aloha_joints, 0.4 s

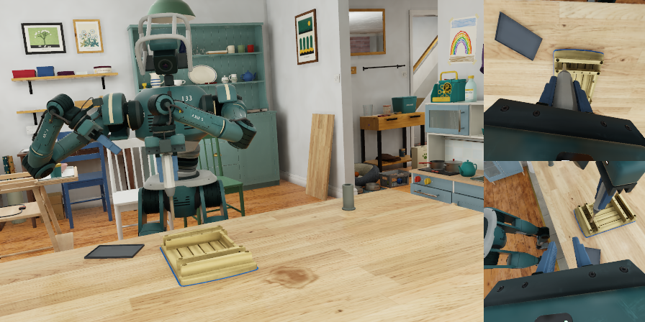R joints 42 51 -16 120 107 -95 141, 375 -172 294, 0 70 -71, 99 8 8, 32. L joints 74 2 -58 75 63 -114 65, 500 -13 215, 1 0 -100, -6 100 0, 30. Torso joints 369. Base. Camera 1742 62 447, -98 11 -16, 13 99 -8
[1.286, 0.038, -1.005, 1.300, 1.103, -1.990, 1.132, 0.27, 0.731, 0.891, -0.276, 2.087, 1.874, -1.653, 2.458, 0.29, 0.369, 0.000, 0.000, 0.000]

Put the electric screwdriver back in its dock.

[1.433, 0.362, -1.164, 1.530, 1.406, -1.914, 1.325, 0.01, 0.749, 0.889, -0.277, 2.085, 1.882, -1.661, 2.470, 0.29, 0.364, 0.000, 0.000, 0.000]
